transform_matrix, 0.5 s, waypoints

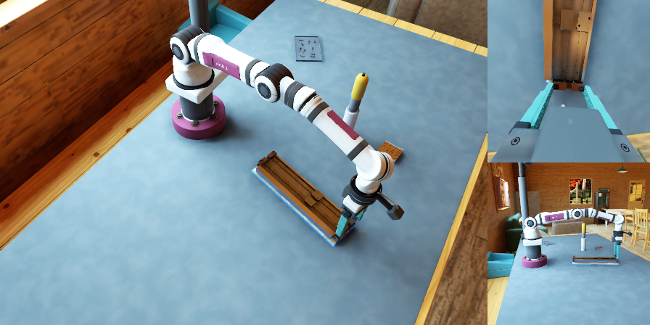R 563 -114 48, 0 0 -100, 28 96 0, 61. Camera 606 -670 946, -33 51 -80, 84 55 0
matrix: -0.961 0.277 -0.002 0.563 0.277 0.961 0.000 -0.114 0.002 -0.001 -1.000 0.048; gripper: 0.061

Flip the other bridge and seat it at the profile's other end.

matrix: -0.962 0.274 -0.001 0.563 0.274 0.962 -0.001 -0.113 0.001 -0.001 -1.000 0.033; gripper: 0.051
